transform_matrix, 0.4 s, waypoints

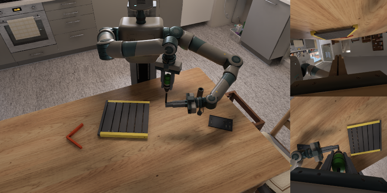R 552 168 312, 0 0 -100, -34 -94 0, 37. L 551 178 160, 0 -99 -11, 100 0 0, 2. Base. Camera 1431 92 1114, -70 -4 -71, -4 100 -2
right matrix: 0.940 -0.342 -0.004 0.552 -0.342 -0.940 0.002 0.168 -0.004 -0.001 -1.000 0.312; gripper: 0.037
left matrix: 0.001 1.000 0.003 0.551 0.110 0.003 -0.994 0.178 -0.994 0.001 -0.110 0.160; gripper: 0.002
base: 0.000 0.000 0.000

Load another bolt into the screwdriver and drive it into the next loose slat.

right matrix: 0.940 -0.342 -0.004 0.552 -0.342 -0.940 0.002 0.168 -0.004 -0.001 -1.000 0.313; gripper: 0.027
left matrix: 0.002 1.000 0.003 0.551 0.109 0.003 -0.994 0.179 -0.994 0.002 -0.109 0.171; gripper: 0.000
